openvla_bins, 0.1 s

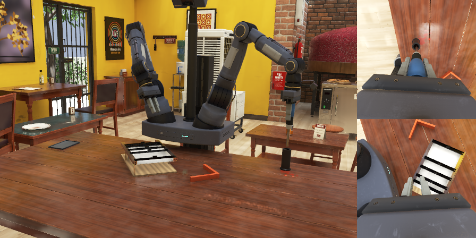R -112 -42 1686, 36 92 -15, -66 14 -74, 20. L 492 -9 1530, -4 98 20, -57 15 -81, 34. Base. Camera 535, 2 -98 -20

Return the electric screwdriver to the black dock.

128 128 128 128 128 128 45 128 136 130 128 128 128 55 128 128 128
